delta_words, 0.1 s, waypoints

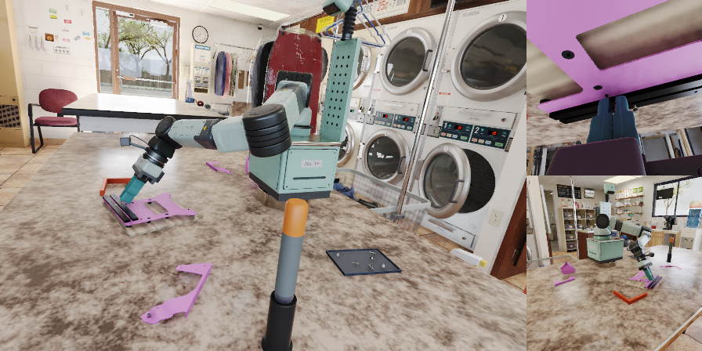R -355 327 764, -48 82 -30, 53 0 -85, 5. Camera 371, 3 28 96, 99 -10 0

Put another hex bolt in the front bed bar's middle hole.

R right 1 down 2 tipaway 0 close 5
